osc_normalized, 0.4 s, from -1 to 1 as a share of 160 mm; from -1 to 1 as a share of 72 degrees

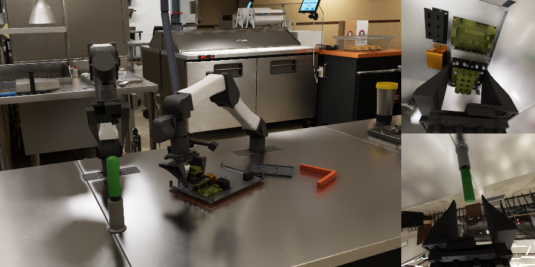R 434 -368 978, 62 -10 -78, 18 98 2, 56. L 352 -100 799, 15 6 -99, 37 -93 0, 67. Camera 1538 -589 1307, -89 38 -26, 40 92 -2

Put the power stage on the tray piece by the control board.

[0.000, 0.000, 0.000, 0.000, 0.000, 0.000, -0.50, 0.001, -0.006, 0.069, -0.003, -0.001, 0.003, -0.53]
